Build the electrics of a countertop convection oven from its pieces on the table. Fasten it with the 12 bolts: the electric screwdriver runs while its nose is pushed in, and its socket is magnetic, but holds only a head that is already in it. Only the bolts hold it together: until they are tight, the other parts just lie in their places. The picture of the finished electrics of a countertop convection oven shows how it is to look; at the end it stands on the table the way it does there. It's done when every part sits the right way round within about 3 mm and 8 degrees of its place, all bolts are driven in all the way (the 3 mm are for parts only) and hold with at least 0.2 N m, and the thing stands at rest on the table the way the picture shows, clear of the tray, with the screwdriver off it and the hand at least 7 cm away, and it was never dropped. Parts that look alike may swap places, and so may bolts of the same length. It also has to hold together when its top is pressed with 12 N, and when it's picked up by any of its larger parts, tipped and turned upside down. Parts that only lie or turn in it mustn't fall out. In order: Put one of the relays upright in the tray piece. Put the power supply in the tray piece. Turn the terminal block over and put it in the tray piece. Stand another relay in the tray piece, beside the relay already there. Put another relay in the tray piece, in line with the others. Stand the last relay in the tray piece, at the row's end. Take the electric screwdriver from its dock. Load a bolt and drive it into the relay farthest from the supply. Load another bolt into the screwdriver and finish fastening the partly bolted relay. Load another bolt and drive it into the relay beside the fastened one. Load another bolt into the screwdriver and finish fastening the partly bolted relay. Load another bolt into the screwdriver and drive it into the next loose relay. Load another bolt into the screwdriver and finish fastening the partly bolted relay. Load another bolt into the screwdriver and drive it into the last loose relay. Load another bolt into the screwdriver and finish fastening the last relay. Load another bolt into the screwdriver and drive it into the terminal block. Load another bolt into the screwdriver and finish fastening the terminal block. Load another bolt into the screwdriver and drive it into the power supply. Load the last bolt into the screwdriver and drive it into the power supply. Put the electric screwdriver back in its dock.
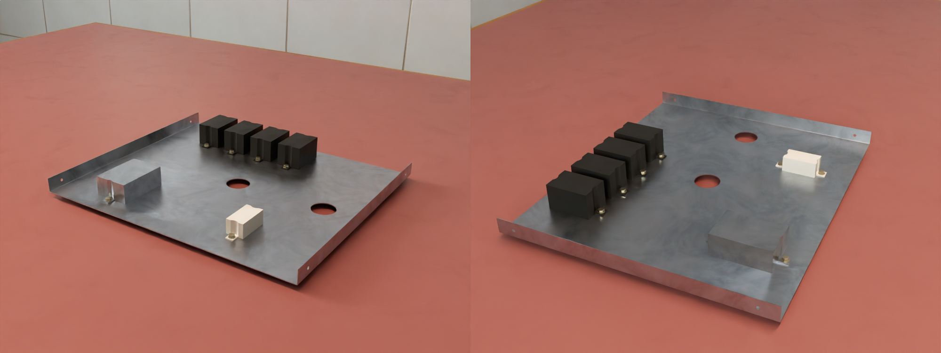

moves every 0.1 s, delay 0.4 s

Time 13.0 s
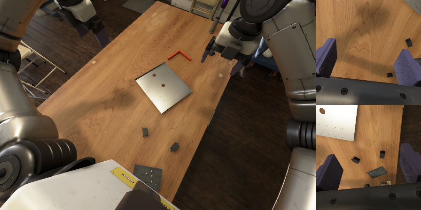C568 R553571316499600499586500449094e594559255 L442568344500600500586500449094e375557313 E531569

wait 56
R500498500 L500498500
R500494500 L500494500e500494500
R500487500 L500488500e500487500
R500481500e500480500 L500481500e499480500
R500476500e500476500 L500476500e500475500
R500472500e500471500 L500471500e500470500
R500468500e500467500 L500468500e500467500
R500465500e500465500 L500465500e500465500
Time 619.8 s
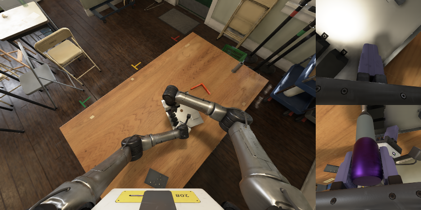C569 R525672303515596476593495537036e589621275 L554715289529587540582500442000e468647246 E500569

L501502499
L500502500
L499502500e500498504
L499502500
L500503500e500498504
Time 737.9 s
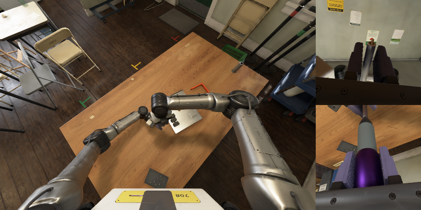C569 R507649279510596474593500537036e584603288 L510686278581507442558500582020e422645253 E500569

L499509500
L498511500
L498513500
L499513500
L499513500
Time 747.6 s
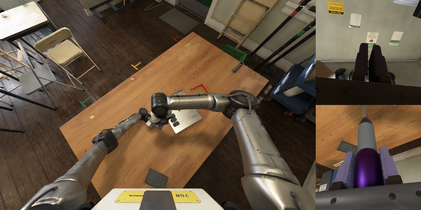C569 R507649279510596474593500537036e584603288 L508699279581507442558500582007e432647253 E500569

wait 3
L500499500
hold
L500499500
L500499500
L500498500
L500498501
hold
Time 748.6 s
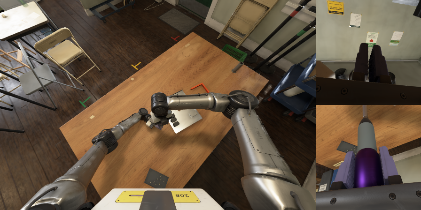C569 R507649279510596474593500537036e584603288 L508699279581507442558500582007e432647253 E500569

L500499500
hold
hold
hold
hold
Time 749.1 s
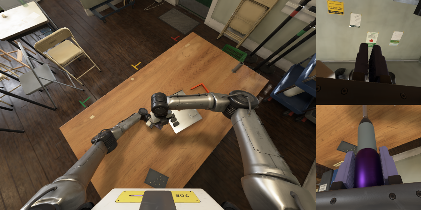C569 R507649279510596474593500537036e584603288 L508698279581507442558500582007e431647253 E500569

hold
hold
hold
hold
hold
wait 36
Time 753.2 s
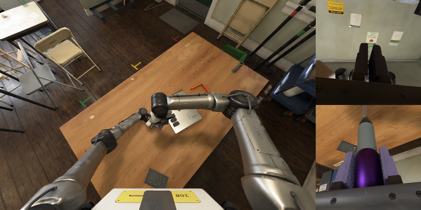C569 R507649279510596474593500537036e584603288 L508698279581507442558500582007e431647253 E500569

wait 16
L500499501
hold
L500498501
L500498500500500500493
hold
hold
hold
hold
R500500500 L500499501
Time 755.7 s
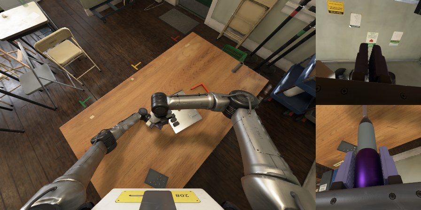C569 R507649279510596474593500537036e584603288 L508698279581507442558500582007e431647253 E500569

hold
hold
hold
hold
hold
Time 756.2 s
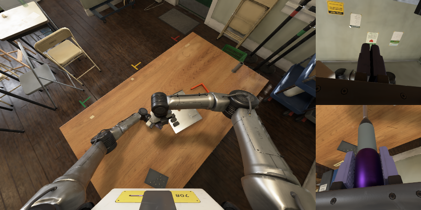C569 R507648279510596474593500537036e584603288 L508698279581507442558500582002e431647253 E500569

hold
hold
hold
hold
hold
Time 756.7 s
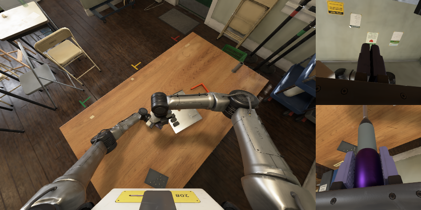C569 R507648279510596474593500537036e584603288 L508698279581507442558500582002e431647253 E500569

hold
R500500499
hold
R501499499
hold
R500498500
R500498500
R500497500
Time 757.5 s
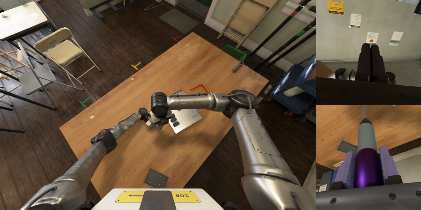C569 R507648279511596475593500537036e584602288 L508698279581507442558500581001e431647253 E500569

R500497500
R500496500
hold
hold
hold
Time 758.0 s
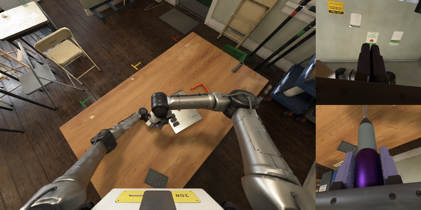C569 R507648279510596475593500537036e584602288 L508698279581507442558500581002e431647253 E500569

hold
hold
hold
hold
hold
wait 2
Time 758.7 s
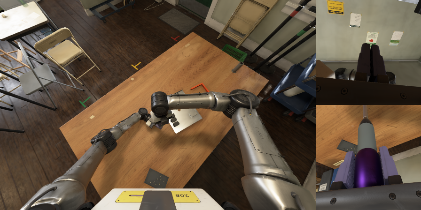C569 R507647279510596474593500537036e584602288 L508698279581507442558500582002e431647253 E500569

hold
R500498500
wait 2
R500498501
R500497501
R500496501
R500496500
hold
R500497500
R499497500
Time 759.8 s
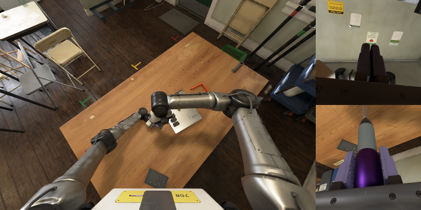C569 R507646279510596474593500537036e584602288 L508698279581507442558500582002e431647253 E500569

R499497500
R499497499
R500497500
hold
R500498501
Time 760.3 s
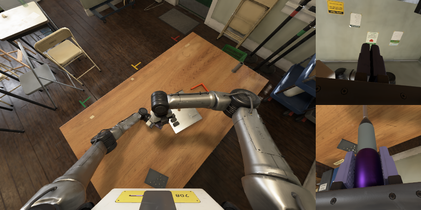C569 R507645279510596474593500537036e584601289 L508698279581507442558500582002e431647253 E500569

R500498501
hold
hold
hold
hold
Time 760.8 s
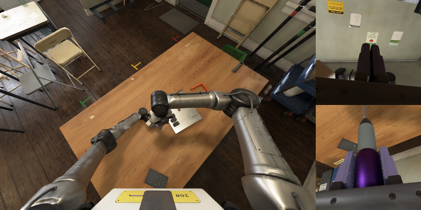C569 R507645279510596474593500537036e584601289 L508698279581507442558500582002e431647253 E500569

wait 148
R500499499501503500500
R499499498502507500500
R498499496503515499500
R497500495503522499500
R497500494504528500500
R497499494504532500500
R496499496504533500500
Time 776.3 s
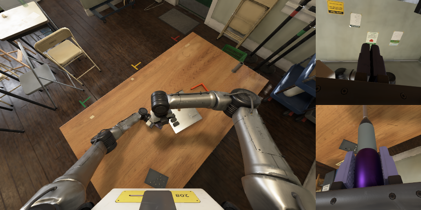C569 R507644278509596475595499530036e584602288 L508698279581507442558500582002e431647253 E500569

R496500498503534501500e506507494
R496500499502534501500
R497499501502534502500
R497499503501534502500
R498499504500534502500
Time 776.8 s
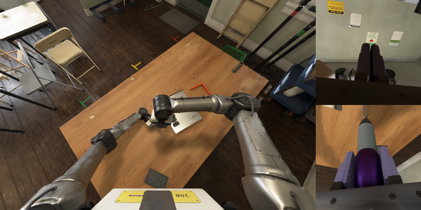C569 R505645276498598480597497477036e588606285 L508698279581507442558500582002e431647253 E500569

R500499505499533503500
R502499506498533503500
R503499507497531503500
R503499506498527503500e510506491
R503499505498520503500
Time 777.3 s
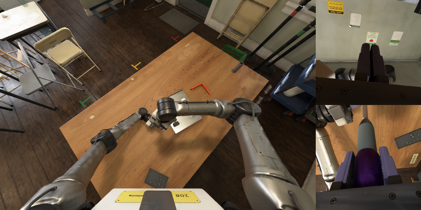C569 R504645277485598487566500425036e592612281 L508698279581507442558500582002e431647253 E500569

R502499503499513502500
R501499502499507501500
hold
hold
hold
